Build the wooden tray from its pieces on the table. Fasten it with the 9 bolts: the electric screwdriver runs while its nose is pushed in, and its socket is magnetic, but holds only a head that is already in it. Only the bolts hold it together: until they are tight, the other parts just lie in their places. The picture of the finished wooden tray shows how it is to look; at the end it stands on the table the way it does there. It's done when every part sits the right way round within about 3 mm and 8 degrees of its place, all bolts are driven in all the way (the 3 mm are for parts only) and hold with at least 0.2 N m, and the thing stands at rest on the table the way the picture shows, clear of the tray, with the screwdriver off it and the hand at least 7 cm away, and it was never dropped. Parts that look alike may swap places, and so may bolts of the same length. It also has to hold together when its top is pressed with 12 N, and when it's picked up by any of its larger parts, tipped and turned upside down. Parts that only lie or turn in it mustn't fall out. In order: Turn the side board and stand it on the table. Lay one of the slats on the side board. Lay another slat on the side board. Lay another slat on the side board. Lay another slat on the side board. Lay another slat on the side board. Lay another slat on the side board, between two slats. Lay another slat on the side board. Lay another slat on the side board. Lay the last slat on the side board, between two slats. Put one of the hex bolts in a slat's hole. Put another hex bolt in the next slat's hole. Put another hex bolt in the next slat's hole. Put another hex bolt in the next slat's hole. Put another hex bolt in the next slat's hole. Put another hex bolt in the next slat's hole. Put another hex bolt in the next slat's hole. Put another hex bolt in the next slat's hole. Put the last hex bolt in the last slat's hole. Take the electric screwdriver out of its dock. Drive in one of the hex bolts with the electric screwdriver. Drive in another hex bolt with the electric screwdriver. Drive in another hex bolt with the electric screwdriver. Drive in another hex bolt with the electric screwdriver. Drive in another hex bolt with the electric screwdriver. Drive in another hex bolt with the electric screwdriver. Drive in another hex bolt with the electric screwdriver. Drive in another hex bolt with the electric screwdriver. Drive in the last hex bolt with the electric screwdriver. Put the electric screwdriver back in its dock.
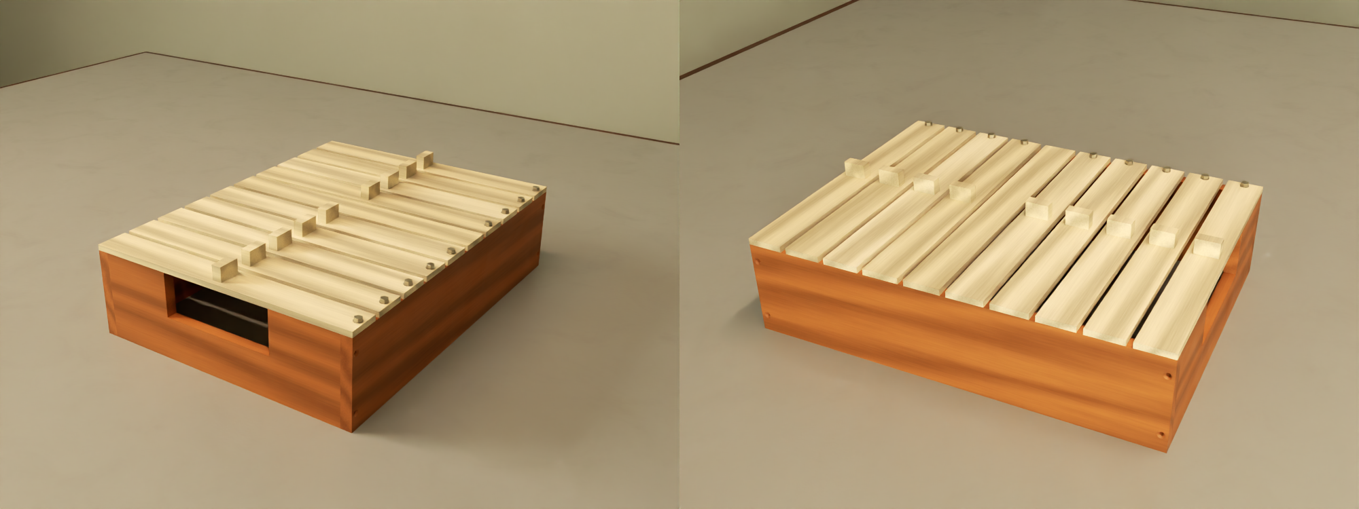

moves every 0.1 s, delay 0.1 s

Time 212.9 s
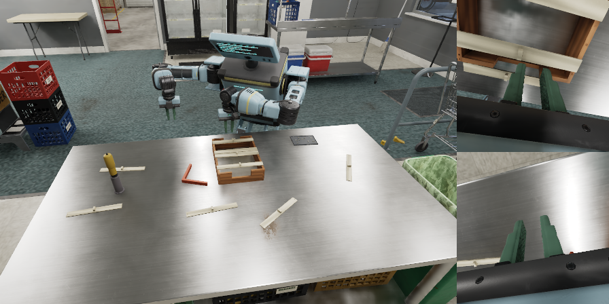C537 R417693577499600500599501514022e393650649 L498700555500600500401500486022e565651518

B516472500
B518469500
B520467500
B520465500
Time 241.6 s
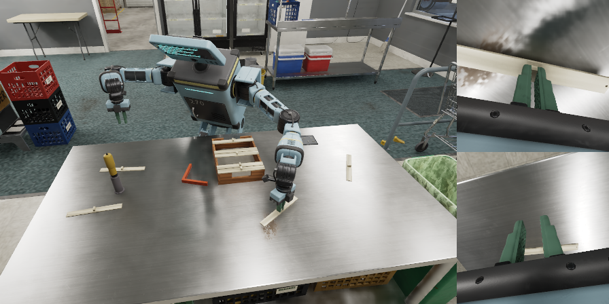C537 R356692565499600500599501514022e328650634 L556726442500600500574500567007e571661517

R526500486 L500454501e505479501
R520500489 L499454500
R513500493 L500459500
R507500496 L500470500
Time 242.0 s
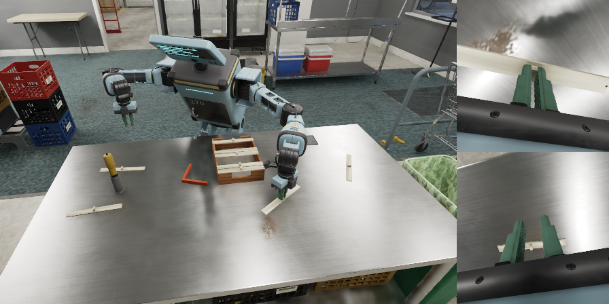C537 R366692560499600500599501514022e328650625 L556707442500600500574500567007e573653517

L500481500
R500500500 L500490499
hold
hold
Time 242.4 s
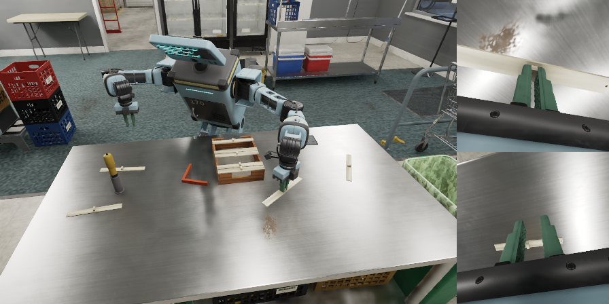C537 R367692559499600500599501514022e328650624 L556699442500600500574500567007e572651517

hold
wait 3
B500499502
B501495507
B502491514
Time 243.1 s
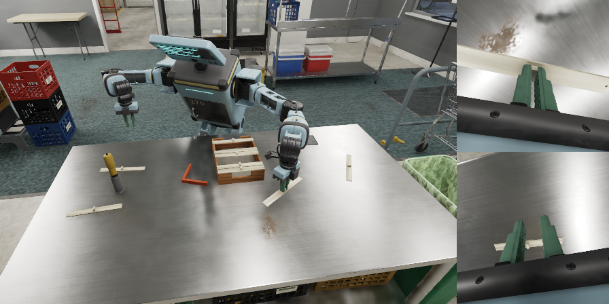C537 R367692558499600500599501515022e328650623 L557700442500600500574500568007e572651518

B503487521
B503483528
B504479534
B505475539
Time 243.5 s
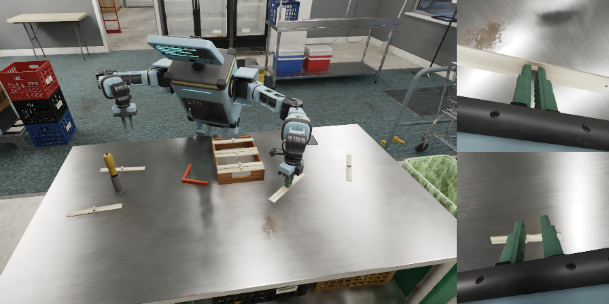C537 R366692551499600500597501523022e321650612 L565700451500600500568500573007e574651528

B506472543
B507470548
L499500500 B508468551
B508466555
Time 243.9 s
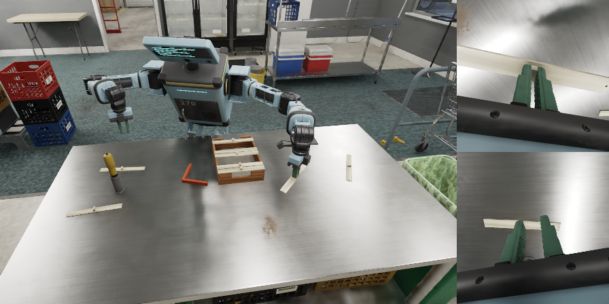C537 R365692538499600499593501537022e312650592 L576700468500600500556500583007e574651545

B508465557
B509464558
B509463559
B509463559
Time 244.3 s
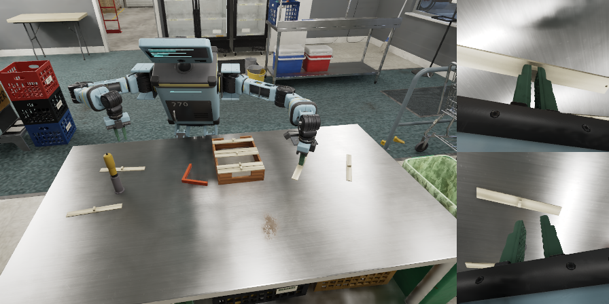C537 R366692521499600499585501553022e305650565 L587700490500600500541500591007e571651565

B509464558
B508465556
B508467553
B507469550
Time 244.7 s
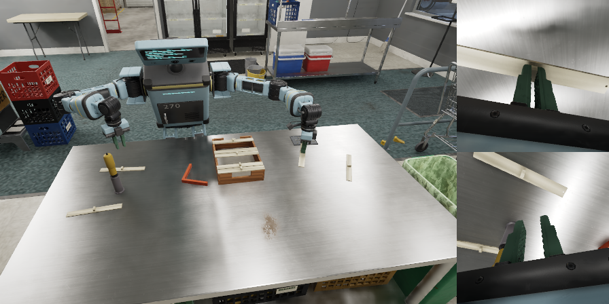C537 R371692505499600499574501567022e302650538 L593700513500600500524500597007e565651585

B507471547
B506474543
B505477537
B504480531
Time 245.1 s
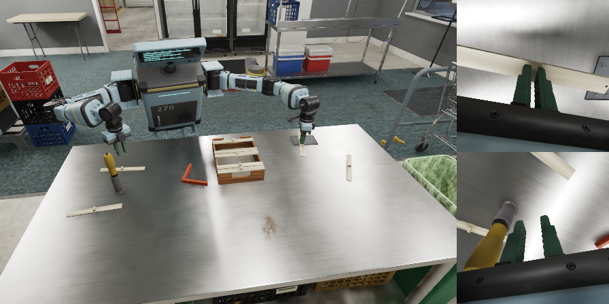C537 R376692494499600499565501576022e304650517 L595700531500600500511500599007e558651599

B503484526
B502488520
B502492513
hold
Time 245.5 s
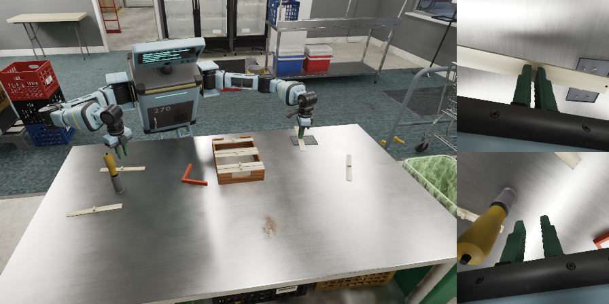C537 R379692489500600499560501580022e305650507 L595699540500600500505500600007e554651605

hold
hold
hold
hold
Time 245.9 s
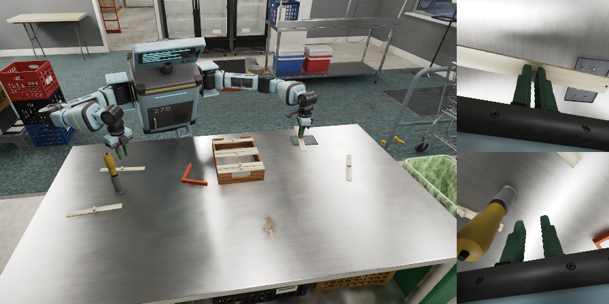C537 R379692489500600499560501580022e306650507 L596700540500600500505500600007e554651605

hold
hold
hold
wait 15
L497500500500501500500
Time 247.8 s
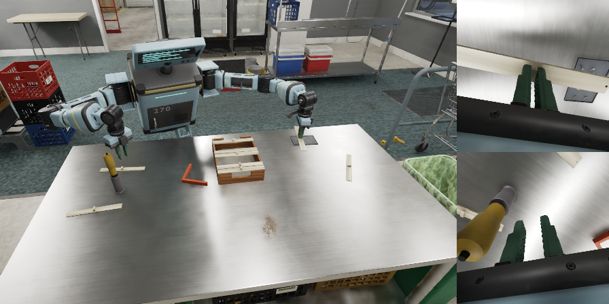C537 R379692489500600499560501580022e305650507 L595700540500600500505500600007e554651605

L492500500500503500500
L483499500500508500500
L472499501500513500500
L463498501500517500500
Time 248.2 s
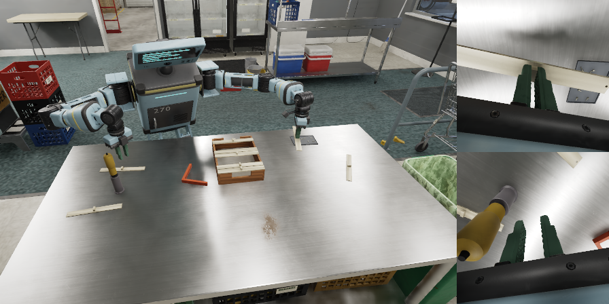C537 R379692489500600499560501580022e305650507 L588699540501600500517500599007e555651610

L458498500500519501500
L454498499501521501500
L453498500501522501500
L453498500500522501500
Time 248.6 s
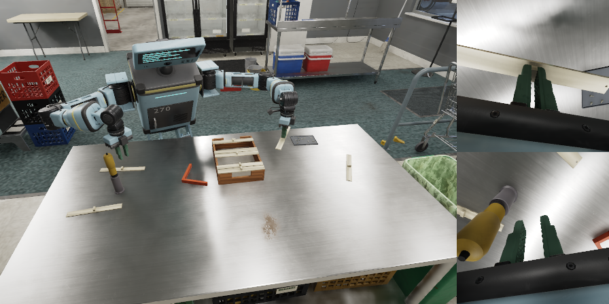C537 R379692489500600499560501580022e305650507 L568699540501600500546499589007e555652616

L452499500500522501500
L451499500500522501500
L452498500500522501500e500497498
L453497500500522501500
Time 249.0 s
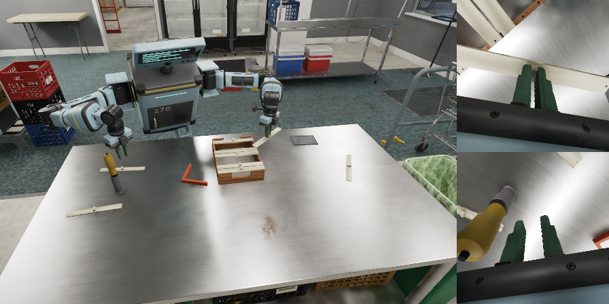C537 R379692489500600499560501580022e305650507 L547698540500600500573500568007e555652617

L452497500500522500500
L452497499501522500500
L452498499501521501500
L453501499500521501500
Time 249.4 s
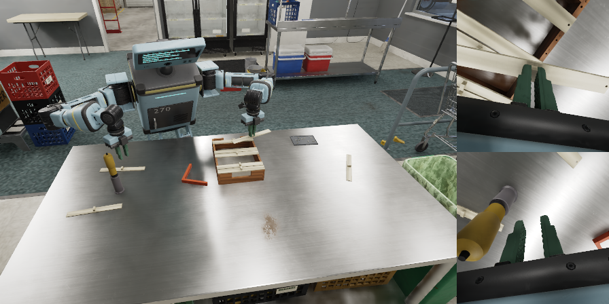C537 R379692489500600499560501580022e305650507 L525697540500600500592499540007e555651611

L454505499500521501500e496499480
Re500499500 L463515499500518500500
L478530499500511500500e498510489
L490533500500505501500
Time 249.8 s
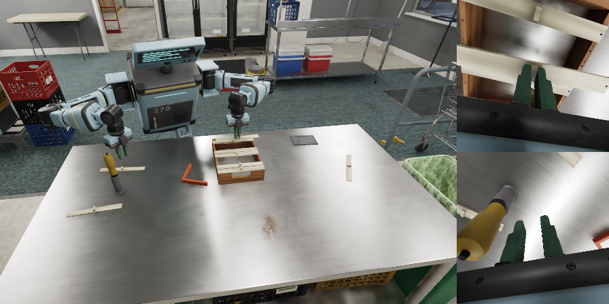C537 R379693489499600499560501580022e305650507 L510705540501600501599499516007e553654604

L497519499
L499512501
L500506501500500500500
L500504500
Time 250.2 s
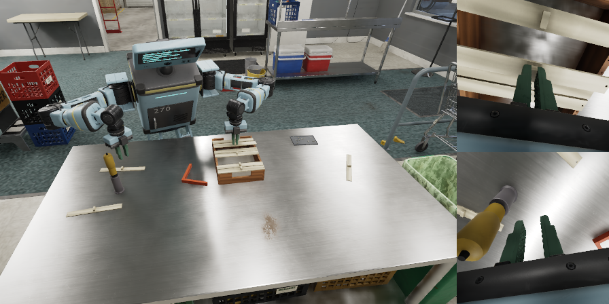C537 R379692489500600499560501580022e305650507 L509711540500600500599500514007e553656604

hold
hold
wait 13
L500502501
L500504501
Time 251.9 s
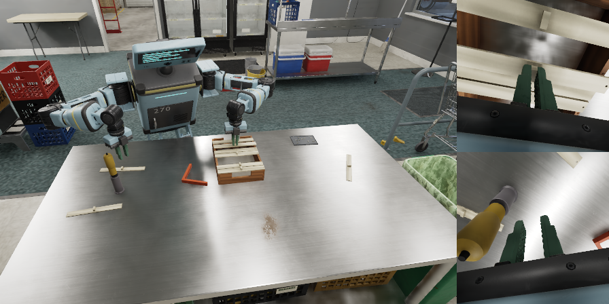C537 R379692489500600499560501580022e305650507 L509711540500600500599500514007e553657604

L500506501
L500506501
L500505501
L500504500499500499500
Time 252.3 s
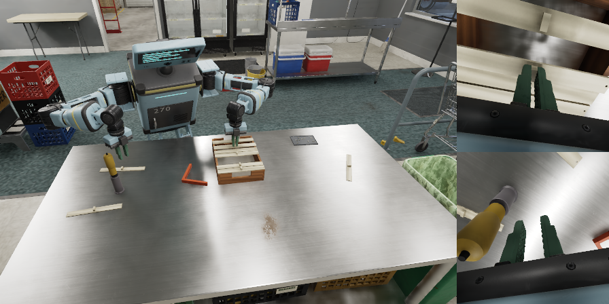C537 R379692489500600499560501580022e305650507 L509714541500600500599500514007e553658604

L500504500
L500503500
L500502500
hold
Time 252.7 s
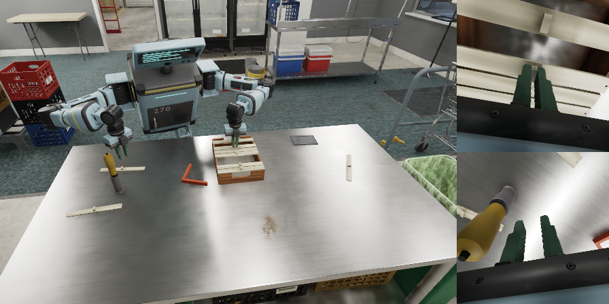C537 R379692489500600499560501580022e305650507 L509715541501600499599500514007e553658604

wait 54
L500501501501500500514
R500497500500501500500
R500491500500502500505
R500481500500503500500 L500496500
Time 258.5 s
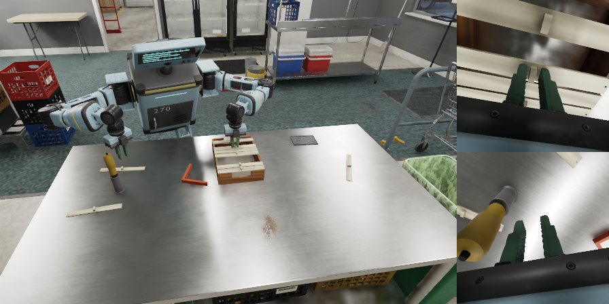C537 R379691489500600499561501579022e306649507 L509715541501600500599500514021e553658604

R499470499500506500500 L500491500
R496462494500509500500 L500481500
R492458487500511500500 L500471500
R486464477500512500500 L506466505500497500504
